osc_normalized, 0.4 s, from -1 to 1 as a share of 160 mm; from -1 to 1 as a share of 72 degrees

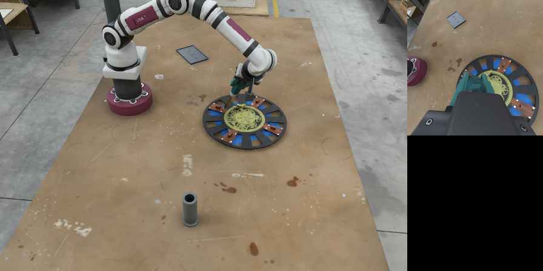R 412 -46 907, -24 60 -76, 96 2 -29, 28. Camera 385 -996 1563, -7 72 -69, 100 10 0

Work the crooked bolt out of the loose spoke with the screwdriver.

[-0.007, -0.209, 0.091, -0.091, -0.046, -0.096, 1.00]
